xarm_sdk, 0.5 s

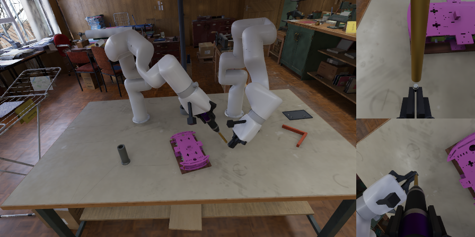R 518 88 292, -9 51 -86, -37 -82 -45, 31. L 495 215 117, 11 -59 -80, -98 -21 2, 2. Camera 1165 10 724, -83 -6 -55, -2 100 -8
right.set_servo_cartesian([518.1, 87.9, 292.3, -152.5, 15.0, -16.5])
right.set_gripper_position(297)
left.set_servo_cartesian([495.4, 215.2, 117.4, 178.4, -36.5, -77.1])
left.set_gripper_position(18)

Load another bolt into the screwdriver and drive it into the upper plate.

right.set_servo_cartesian([518.1, 87.8, 293.1, -152.3, 15.1, -16.5])
right.set_gripper_position(0)
left.set_servo_cartesian([496.7, 214.7, 122.8, 179.7, -36.8, -78.2])
left.set_gripper_position(0)
